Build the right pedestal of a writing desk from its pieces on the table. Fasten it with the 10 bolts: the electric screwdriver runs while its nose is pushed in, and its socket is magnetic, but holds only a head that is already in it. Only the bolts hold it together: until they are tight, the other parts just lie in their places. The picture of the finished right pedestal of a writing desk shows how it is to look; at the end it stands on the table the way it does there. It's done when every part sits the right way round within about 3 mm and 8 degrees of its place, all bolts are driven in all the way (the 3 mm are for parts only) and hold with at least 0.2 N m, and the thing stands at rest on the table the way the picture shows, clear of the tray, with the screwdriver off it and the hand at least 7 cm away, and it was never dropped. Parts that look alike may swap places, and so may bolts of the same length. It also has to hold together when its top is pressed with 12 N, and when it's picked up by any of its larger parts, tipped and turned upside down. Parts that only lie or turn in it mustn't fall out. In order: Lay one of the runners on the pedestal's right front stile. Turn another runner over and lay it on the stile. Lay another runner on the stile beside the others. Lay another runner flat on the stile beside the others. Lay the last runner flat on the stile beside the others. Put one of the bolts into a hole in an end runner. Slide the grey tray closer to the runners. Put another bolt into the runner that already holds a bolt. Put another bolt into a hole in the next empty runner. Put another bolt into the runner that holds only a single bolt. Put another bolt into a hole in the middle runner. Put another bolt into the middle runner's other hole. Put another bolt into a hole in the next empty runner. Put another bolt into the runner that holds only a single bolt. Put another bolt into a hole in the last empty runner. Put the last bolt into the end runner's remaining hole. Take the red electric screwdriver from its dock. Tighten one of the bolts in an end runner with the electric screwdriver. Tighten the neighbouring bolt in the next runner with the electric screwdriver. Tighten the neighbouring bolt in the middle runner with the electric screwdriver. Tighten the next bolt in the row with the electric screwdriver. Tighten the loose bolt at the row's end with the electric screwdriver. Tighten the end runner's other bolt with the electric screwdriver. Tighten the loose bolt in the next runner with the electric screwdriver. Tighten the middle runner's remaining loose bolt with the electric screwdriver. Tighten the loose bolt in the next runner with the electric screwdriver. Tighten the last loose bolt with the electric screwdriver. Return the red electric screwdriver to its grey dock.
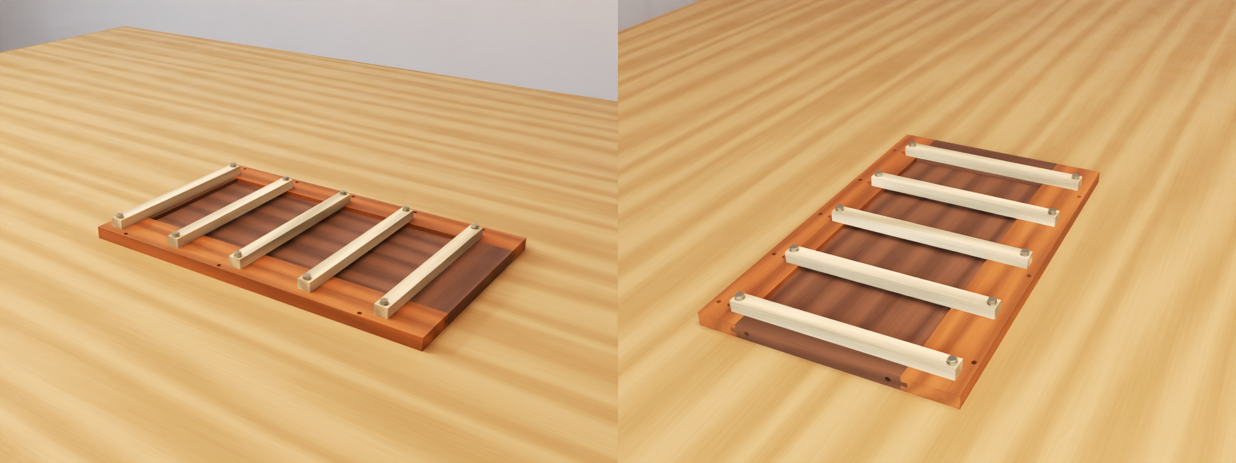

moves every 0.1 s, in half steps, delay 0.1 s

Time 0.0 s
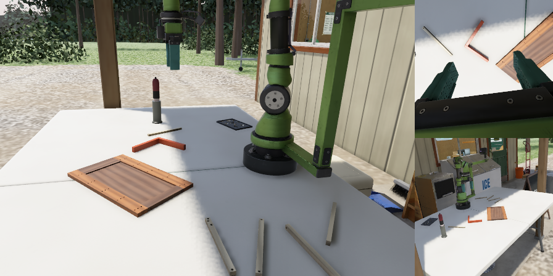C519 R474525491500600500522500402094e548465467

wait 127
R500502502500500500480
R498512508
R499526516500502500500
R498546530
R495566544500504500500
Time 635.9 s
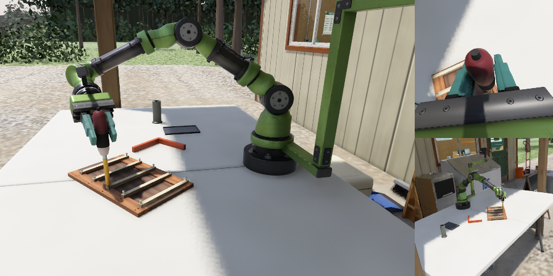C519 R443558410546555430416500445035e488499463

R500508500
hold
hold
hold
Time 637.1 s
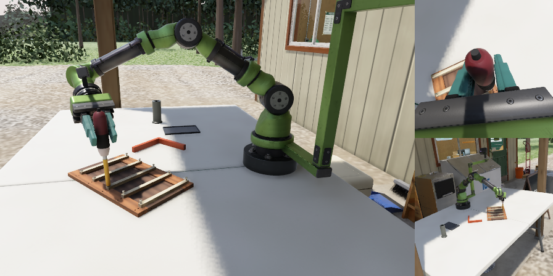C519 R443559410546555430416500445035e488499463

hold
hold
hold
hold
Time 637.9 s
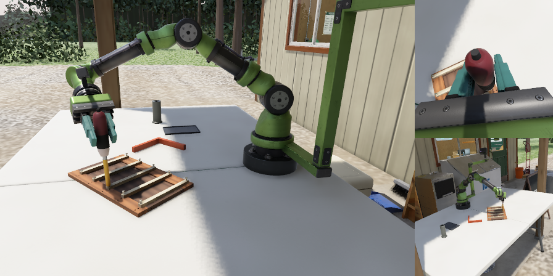C519 R443559410546555430416500445035e488499463

hold
hold
hold
hold
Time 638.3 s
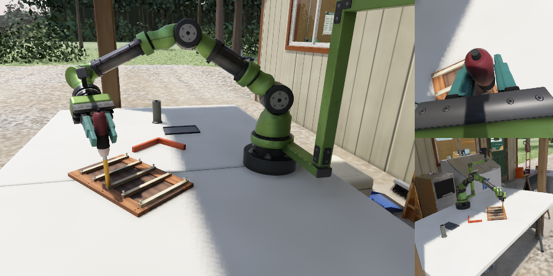C519 R443559410547555430417500445035e488500463

hold
hold
hold
hold
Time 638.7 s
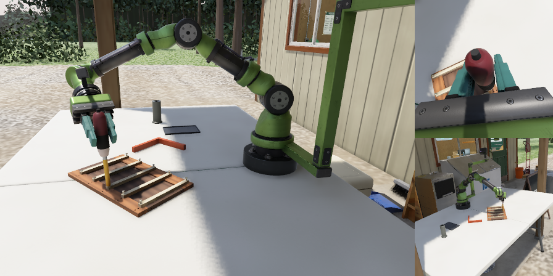C519 R443559410546555430416500445035e488500463

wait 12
R502504500
R502500500
R500500500
R500502500
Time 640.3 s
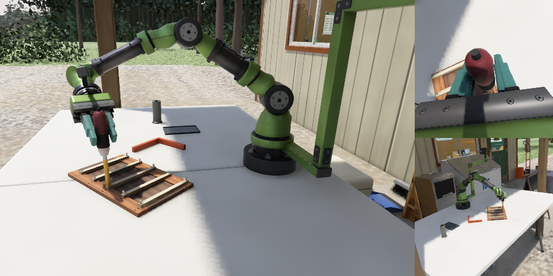C519 R443559410546555430416500445035e488499463

R500506500
R500512500
R500514500
hold
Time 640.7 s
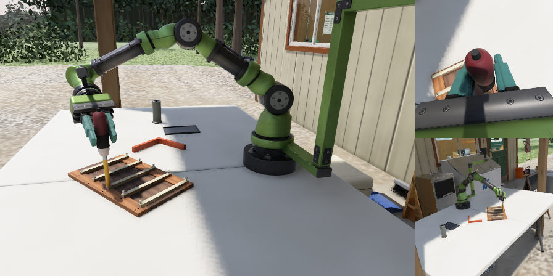C519 R443559410546555430416500445035e488499463

hold
hold
hold
hold
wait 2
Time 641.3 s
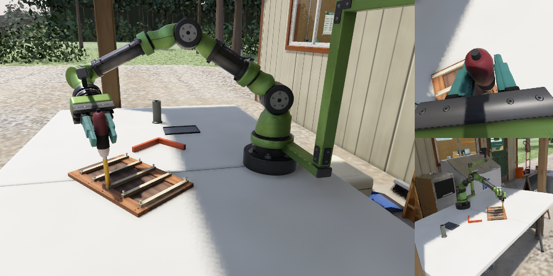C519 R443559410546555430416500445035e488500463

hold
hold
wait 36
R502506500
R504502499500498502500
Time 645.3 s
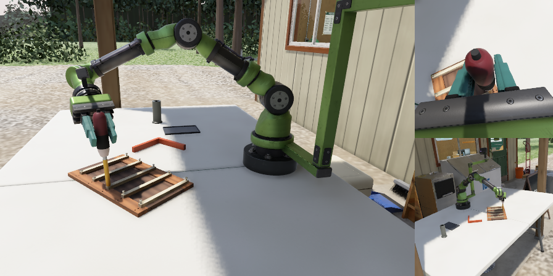C519 R443559410546555430416500445035e488500463

R507498497501500506500
R515500495506500513500
R524504491508500520500
R529506487511500525500
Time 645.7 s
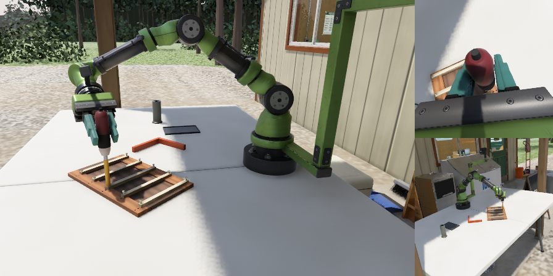C519 R444559410543558431416497445035e491496462

R531508488511500527500
R531510488511498525500
R529510489511498525500
R527512489512500523500
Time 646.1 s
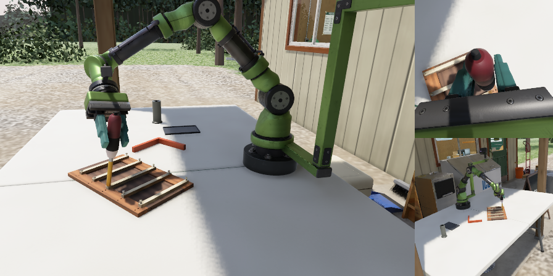C519 R451561407531571436418485444035e501485459

R524510491510500520500
R520504494507500514500
R513496496505500507500
R504492499505496507500
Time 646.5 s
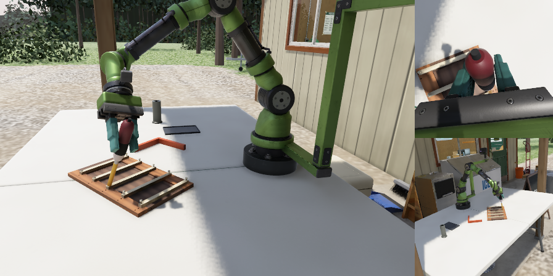C519 R456563405519579441421477443035e509478457

R500492500507490507500
R500492502511478514500
R499490504520464522500
R498488508527448528500
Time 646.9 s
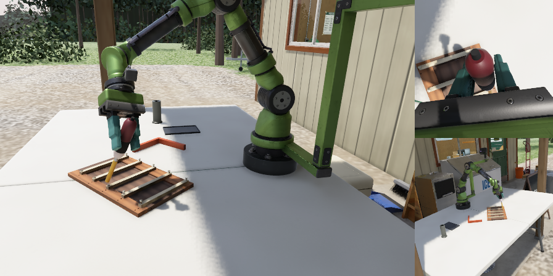C519 R456562405518583447428475435035e512477456

R498488510533436529500
R496488509536430525500
R496488507539426520500
R498490508538424512500
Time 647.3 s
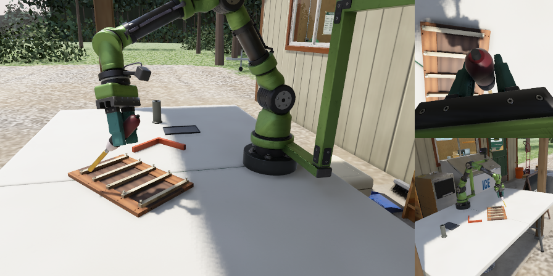C519 R456559407517596476469482407035e513477451

R498488510537424507500
R498490510539426500500
R498490510540426494500
R498490510540426485500
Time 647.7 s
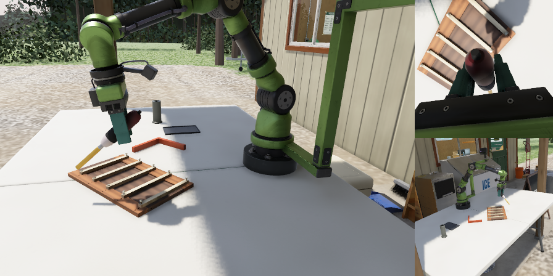C519 R456557409515598513525509404035e510481443

R496490509541428480500
R498490510542432474500
R498490510541434467500
R498490512540436461500
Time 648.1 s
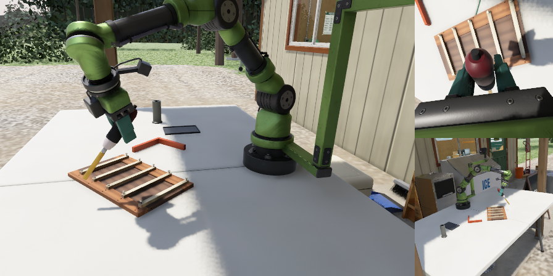C519 R455555411512587549572526436035e507489432

R496490509541442455500
R496492507539452457500
R499496506534460462500
R499498506522474472500
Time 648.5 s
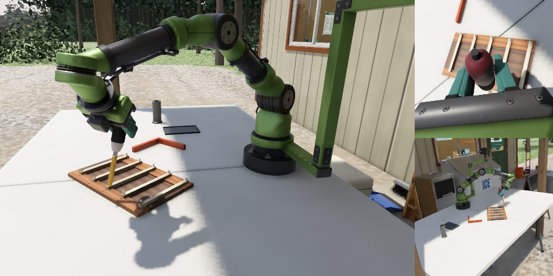C519 R455553413509565576597512478035e507499420

R499498504514486482500
hold
hold
hold
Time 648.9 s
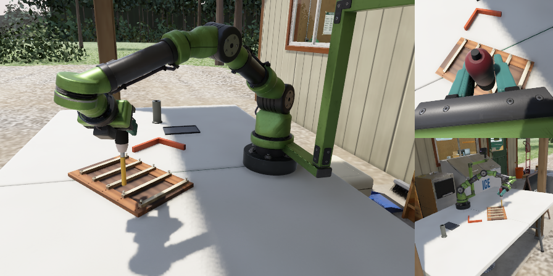C519 R455553414507554584600500492035e508504415

hold
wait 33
R500500500500498498500
R500504498
R499508496500500500500
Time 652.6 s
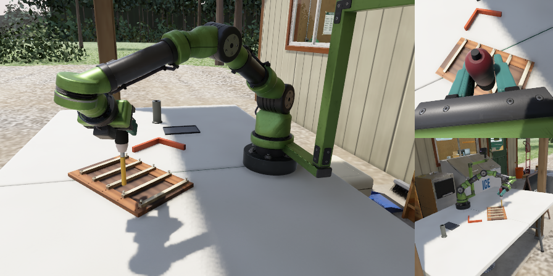C519 R454553414507554584600500492035e508503415

R499510494
R501510494
R501508496
R500508498
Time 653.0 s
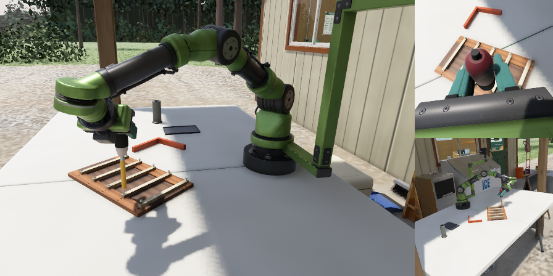C519 R454555413507554584600500492035e507505414

R500508500
R500508500
hold
R500506500
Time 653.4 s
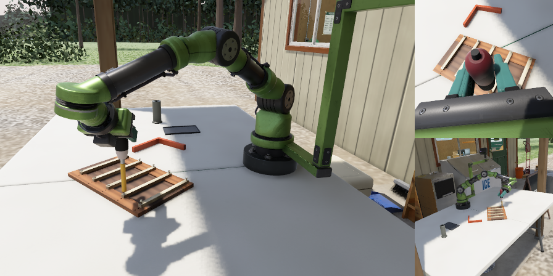C519 R454556413507554584600500492035e507506414

R500508500
R500508500
hold
R502508500
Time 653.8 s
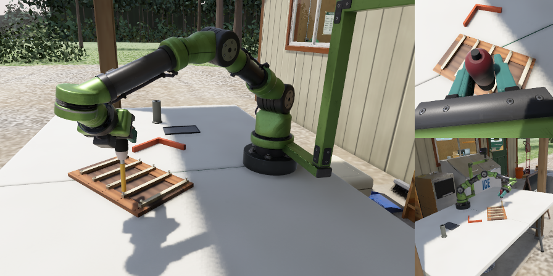C519 R454557413507554584600500492035e507506414

hold
hold
hold
R500506500
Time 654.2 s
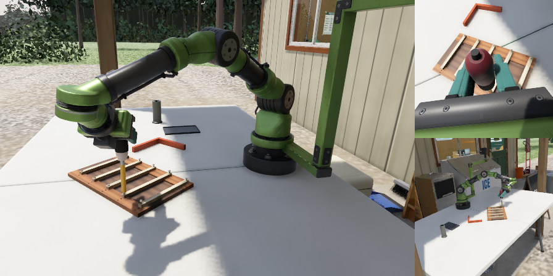C519 R454557413507554584600500492035e507506414

hold
hold
hold
hold
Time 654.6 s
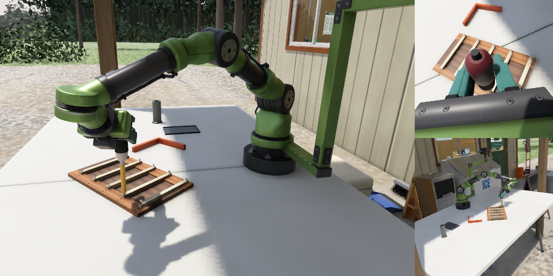C519 R454558413507554584600500492035e507506414

R502506500
hold
hold
hold
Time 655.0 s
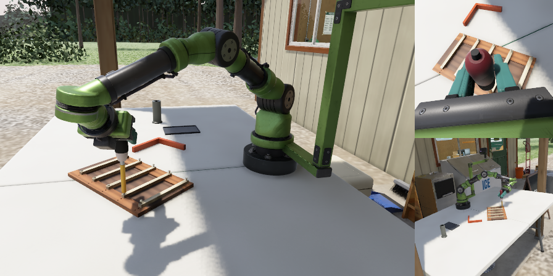C519 R454558413507554584600500492035e507506414

hold
R500506500
hold
hold
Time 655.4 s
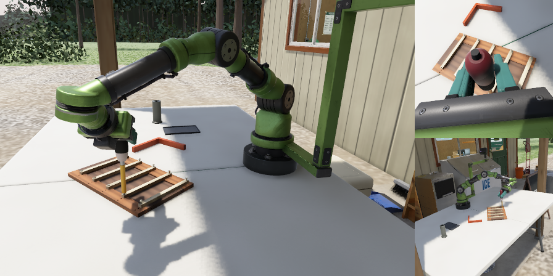C519 R454558413507554584600500492035e507506414

R502506500
hold
hold
hold
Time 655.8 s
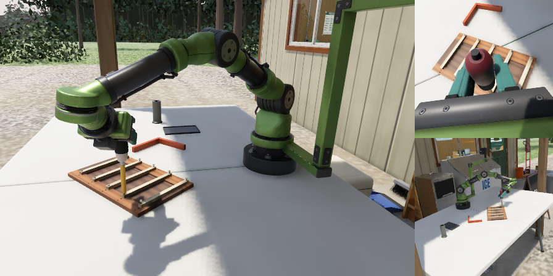C519 R454558413507554584600500492035e507506414

hold
hold
hold
R502506500
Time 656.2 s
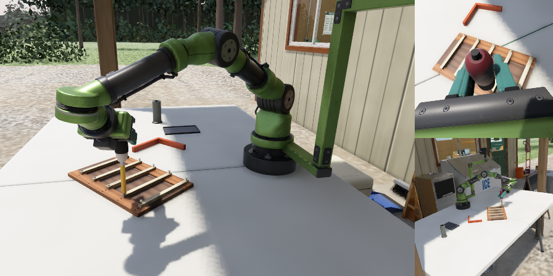C519 R454558413507554584600500492035e507506414

hold
hold
R500506500
hold
